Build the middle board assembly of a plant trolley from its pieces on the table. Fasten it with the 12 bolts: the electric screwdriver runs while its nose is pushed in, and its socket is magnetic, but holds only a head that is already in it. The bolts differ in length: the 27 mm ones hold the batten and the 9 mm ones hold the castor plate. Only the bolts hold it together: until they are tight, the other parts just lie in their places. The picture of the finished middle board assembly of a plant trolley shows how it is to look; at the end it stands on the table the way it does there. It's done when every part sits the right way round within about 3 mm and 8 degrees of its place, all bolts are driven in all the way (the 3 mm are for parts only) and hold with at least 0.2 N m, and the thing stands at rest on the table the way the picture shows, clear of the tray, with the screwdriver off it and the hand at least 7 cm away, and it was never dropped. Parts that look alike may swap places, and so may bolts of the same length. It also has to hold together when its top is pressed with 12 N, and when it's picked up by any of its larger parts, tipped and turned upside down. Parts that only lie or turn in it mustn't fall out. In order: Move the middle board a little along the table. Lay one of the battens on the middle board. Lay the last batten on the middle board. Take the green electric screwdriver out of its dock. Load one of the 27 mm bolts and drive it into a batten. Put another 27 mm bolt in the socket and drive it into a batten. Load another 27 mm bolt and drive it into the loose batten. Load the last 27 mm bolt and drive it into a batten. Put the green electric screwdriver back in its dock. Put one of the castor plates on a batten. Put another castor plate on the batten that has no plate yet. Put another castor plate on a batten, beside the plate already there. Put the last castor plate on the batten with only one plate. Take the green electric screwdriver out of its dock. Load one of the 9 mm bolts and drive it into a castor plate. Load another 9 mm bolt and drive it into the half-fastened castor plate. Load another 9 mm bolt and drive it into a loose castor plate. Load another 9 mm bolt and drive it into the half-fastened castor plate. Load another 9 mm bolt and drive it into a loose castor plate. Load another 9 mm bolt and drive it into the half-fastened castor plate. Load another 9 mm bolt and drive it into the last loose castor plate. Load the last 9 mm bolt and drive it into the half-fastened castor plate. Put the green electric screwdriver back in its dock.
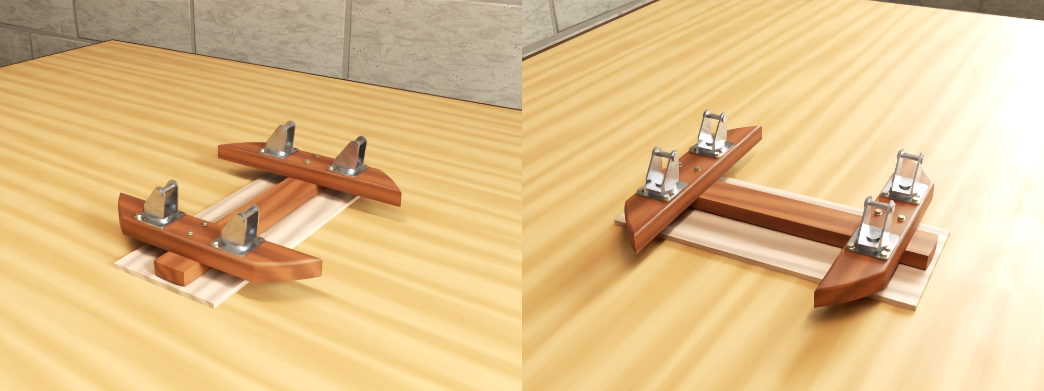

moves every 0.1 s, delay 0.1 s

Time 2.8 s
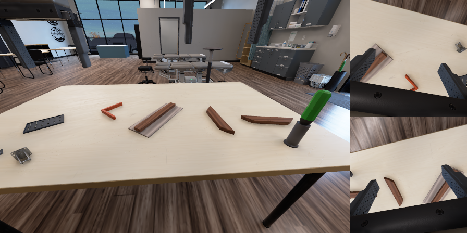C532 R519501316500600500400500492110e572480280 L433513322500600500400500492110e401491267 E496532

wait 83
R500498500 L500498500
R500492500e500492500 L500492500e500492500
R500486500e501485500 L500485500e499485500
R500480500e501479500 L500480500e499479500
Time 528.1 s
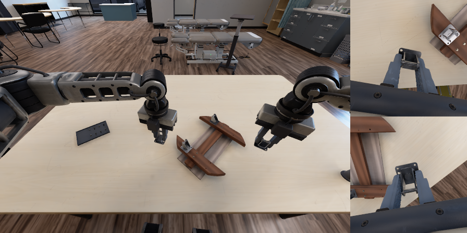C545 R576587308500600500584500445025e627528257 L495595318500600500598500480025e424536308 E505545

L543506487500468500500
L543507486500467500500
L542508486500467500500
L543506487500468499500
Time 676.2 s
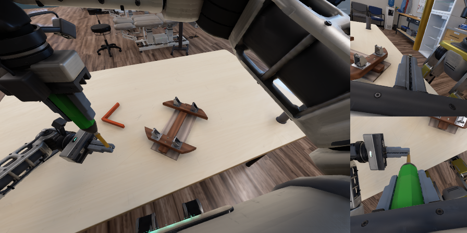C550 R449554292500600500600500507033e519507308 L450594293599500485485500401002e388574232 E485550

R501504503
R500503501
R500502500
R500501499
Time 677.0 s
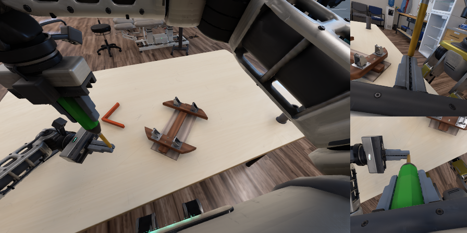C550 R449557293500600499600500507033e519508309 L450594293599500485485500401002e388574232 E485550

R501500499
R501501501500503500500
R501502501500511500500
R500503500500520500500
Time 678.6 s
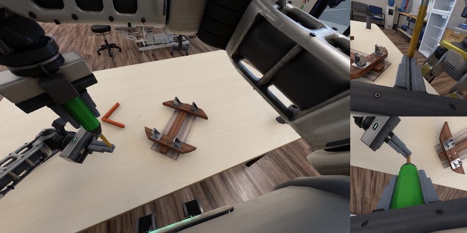C550 R449557293500600500562500579033e519511310 L450594293599501485485500401001e388574232 E485550

R500501500500457500500
R500501500500462500500
R500499500500478500500
R500497499500492500500
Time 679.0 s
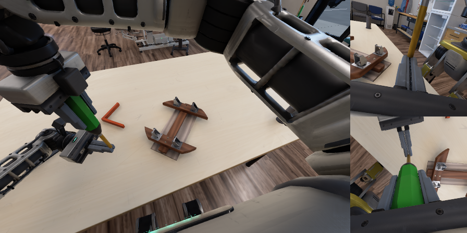C550 R449557293500600500506500600033e518513310 L450594293599500485485500401001e388574232 E485550

hold
hold
R500499500
hold
hold
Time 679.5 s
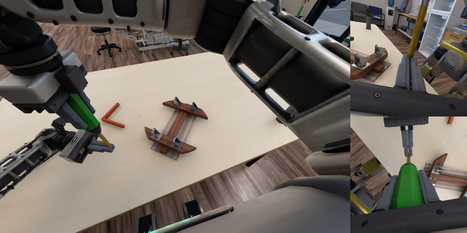C550 R449557293500600500499500600033e518513310 L450594293599500485485500401001e388574232 E485550

hold
hold
hold
hold
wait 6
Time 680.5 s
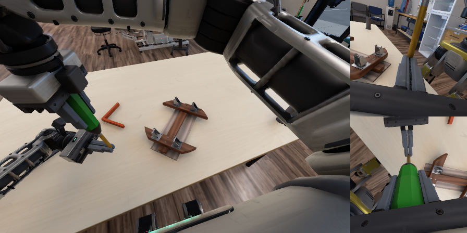C550 R449557293500600500499500600033e518513310 L450594293599500485485500401001e388574232 E485550

hold
hold
hold
hold
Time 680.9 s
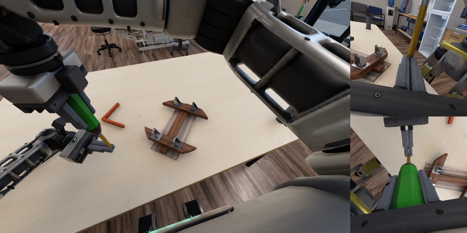C550 R449557293500600500499500600033e518513310 L450594293599500485485500401001e388574232 E485550

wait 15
L500501500500500500514
L500501500500500500511
L500500500
hold
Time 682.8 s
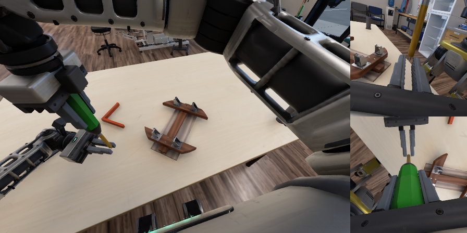C550 R449557293500600500499500600033e518513310 L450594293599500485485500401012e388575232 E485550

R501499501 L499500500
R505500506 L495500501
R510501513 L489500502501500501500
R517502522 L480502504502501504500
R522502529 L471505506504502509497
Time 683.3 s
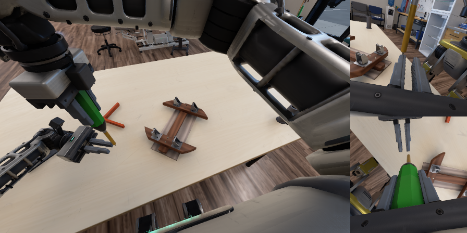C550 R453558299500600500499500600033e523514313 L445595294599503484484501401012e388573233 E485550

R527502536 L462509508506503514506e492483513
R530503540 L455511510508505519500
R531504542 L451513512509506523500
R531504542 L449515513510507526500
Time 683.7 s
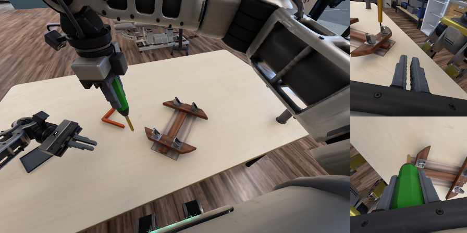C550 R465560315499600500499500600033e537517318 L426599298593530480477506403008e385566240 E485550

R532504542 L447516514511507527500
R533504542 L447516515511507527500
R532504542 L447515516511507527500
R531504541 L446514516511507527500
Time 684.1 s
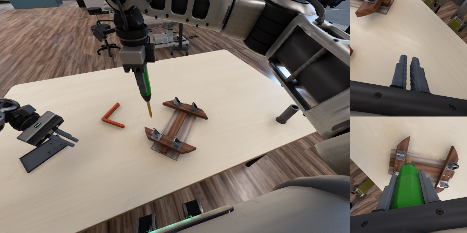C550 R478562331500600500499500600033e547518320 L406605304575562479466510407008e384560246 E485550

R532504541 L445514516511507527500
R532504542 L445514516512507527500
R532504543 L445514517512507527500
R531504543 L444513517511507527500
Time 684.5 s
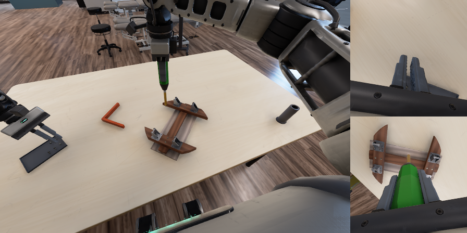C551 R493565352500600500499500600033e557521320 L379611311539591487451508413008e383552252 E485550

R530504540 L447513517511507526500
R529506537 L453514515510506523500
R524510530 L463517512508505518500
R517515522 L475520509505503513500
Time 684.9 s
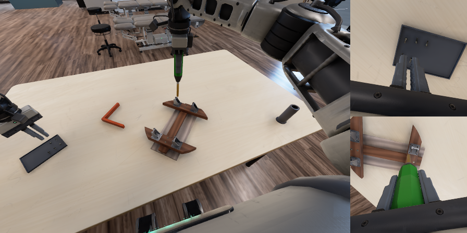C551 R505568368500600500499500600033e558523320 L359617317507600497442502418008e384550253 E485550

R509519513 L487522505503502507500
R504520506 L496520502502501503500
R501519501 L499514501
R500516500 L500509501
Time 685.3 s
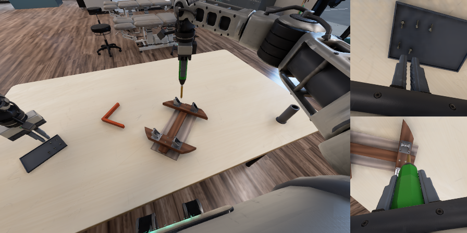C551 R508577372500600500499500600033e559527320 L355625318500600500441500419008e386553255 E485550

R499512500 L501504500
R499507500
hold
hold
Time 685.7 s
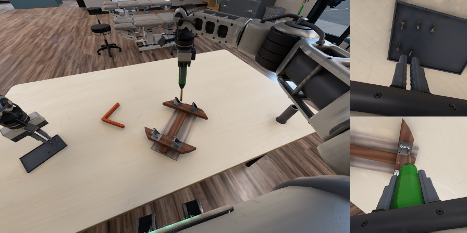C551 R508581372500600500499500600033e558529320 L356626318500600500441500419008e386553255 E485550

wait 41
R500499499 L500502500
R500500499 L500503499
R500501500 L500504499
R500501500 L500505499
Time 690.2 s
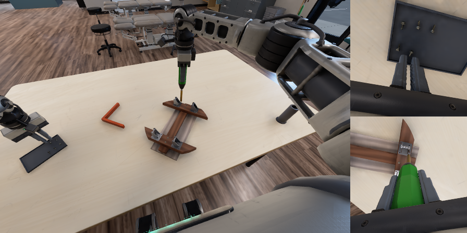C551 R508581372500600500499500600033e559529320 L356627318500600500441500419008e387554256 E485550

R500501500 L500506500
R500501500 L500505500500500500503
L501504500500500500503
R500500500 L501503499500500500496
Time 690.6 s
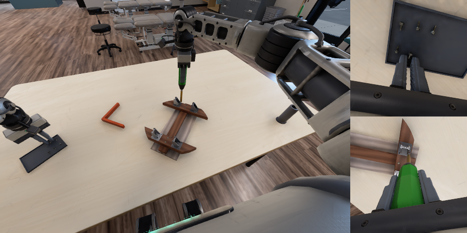C551 R508582372500600500499500600033e559529320 L356629318500600500441500419011e388555256 E485550

hold
R499499500 L500501500
hold
R499499499
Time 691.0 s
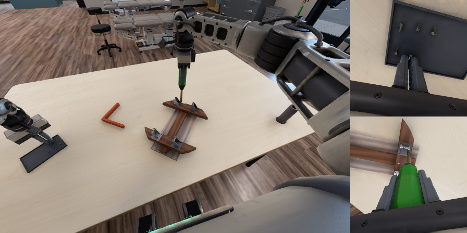C550 R508583372500600500499500600033e558529320 L356630318500600500441500419005e388555256 E485550

R500499499 L501501499
R501499499 L502501499
R501499500 L503501498
R501499501 L503501498500500500495
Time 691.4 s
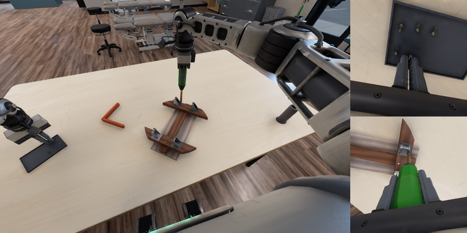C551 R508583372500600500499500600033e559529320 L356630318500600500441500419005e387555256 E485550

R500500501
R499501500 L501502499
hold
hold
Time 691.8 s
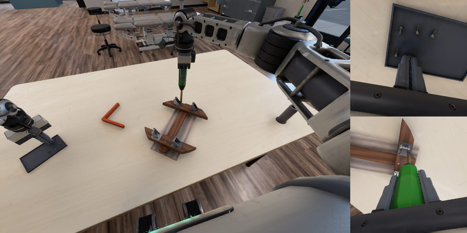C550 R508583372500600500499500600033e558530320 L357630318500600500441500419002e386555255 E485550

hold
hold
hold
hold
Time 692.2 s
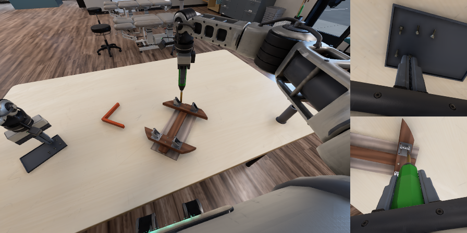C550 R508583372500600500499500600033e558530320 L357630318500600500441500419002e386555255 E485550

hold
hold
hold
hold
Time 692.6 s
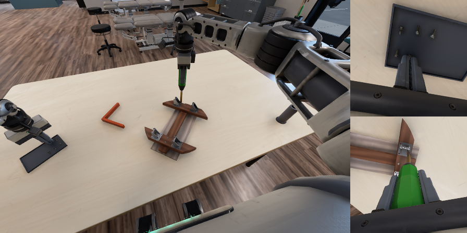C550 R508583372500600500499500600033e558530320 L357630318500600500441500419002e386555255 E485550

hold
hold
hold
hold
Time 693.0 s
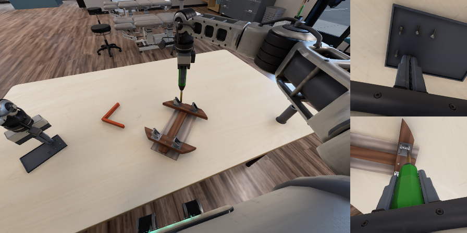C550 R508583372500600500499500600033e558530320 L357630318500600500441500419002e386555254 E485550

hold
hold
hold
hold
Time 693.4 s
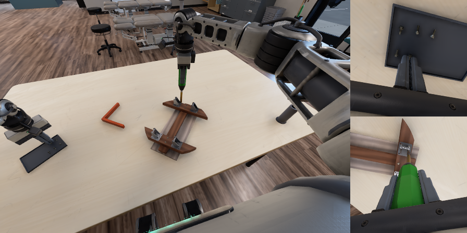C550 R508583372500600500499500600033e558530320 L357630318500600500441500419002e386555254 E485550

hold
hold
hold
hold
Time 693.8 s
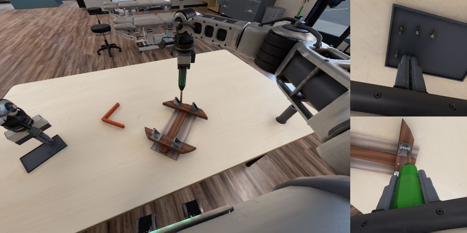C550 R508583372500600500499500600033e558530320 L357630318500600500441500419002e386555254 E485550

hold
hold
hold
hold
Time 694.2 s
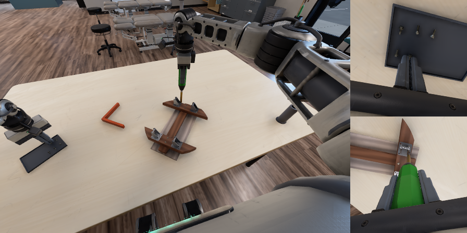C550 R508583372500600500499500600033e558530320 L357630318500600500441500419002e386555254 E485550

hold
hold
hold
hold
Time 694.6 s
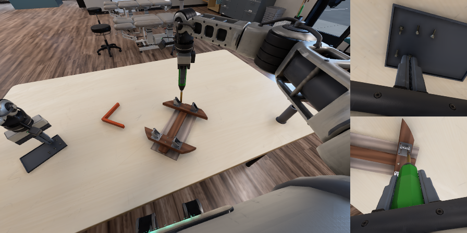C550 R508583372500600500499500600033e558530320 L357630318500600500441500419002e386555254 E485550

hold
hold
hold
hold
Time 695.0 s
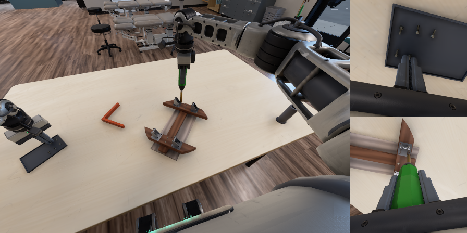C550 R508583372500600500499500600033e558530320 L357630318500600500441500419002e386555254 E485550

hold
hold
hold
hold
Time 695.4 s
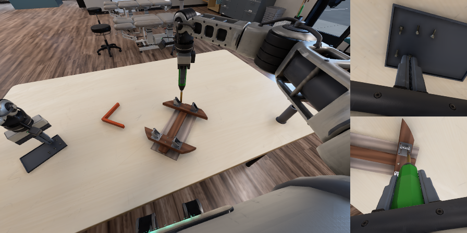C550 R508583372500600500499500600033e558530320 L357630318500600500441500419002e386555254 E485550

hold
hold
hold
hold
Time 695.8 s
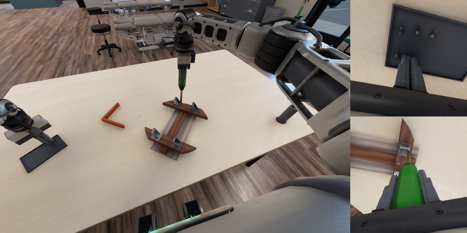C550 R508583372500600500499500600033e558530320 L357630318500600500441500419002e386555254 E485550

hold
R500500500 L500500500
R500502499 L500496500
R500504499 L500490500
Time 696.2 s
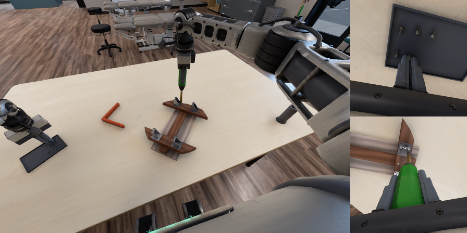C550 R508584372500600500499500600033e558530320 L357630318500600500441500419002e386555255 E485550

R500506500 L500481500
R500508500 L503475500499500499500
L508472498498499496500
L518474495497498492500
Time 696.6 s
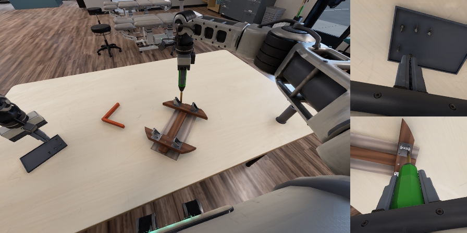C550 R508585372500600500499500600033e558530321 L357622318500600500441500419002e384552253 E485550

L529479491494497487500
R501505500 L540485488492496482500
L550488486491494478500
L555490485490494476500
